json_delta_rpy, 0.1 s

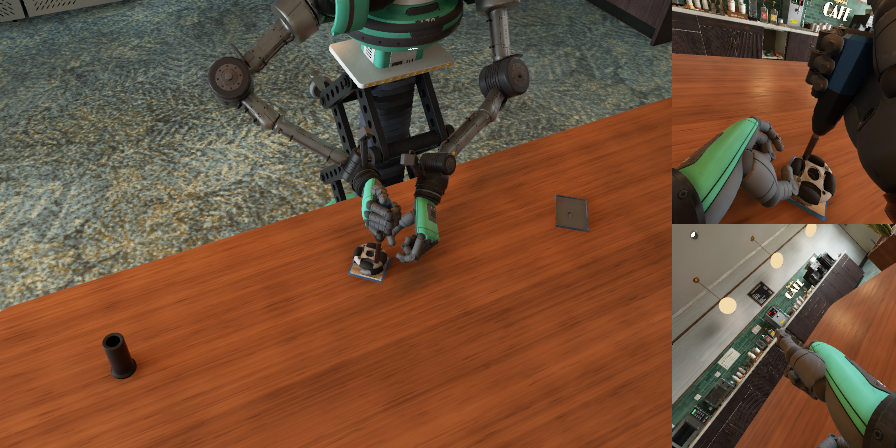R 535 -275 967, 87 49 5, 49 -87 10, 0, tips 65 95 80, 22 43 76, 5 42 75, -12 39 73, -29 50 76. L 486 -273 813, -5 -71 -70, -100 6 1, 13, tips 18 -27 106, 18 -66 108, 6 -44 74, -10 -40 66, -21 -39 59. Base. Camera 1253 -804 1810, -63 32 -70, 44 90 2

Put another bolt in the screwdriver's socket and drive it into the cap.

{}
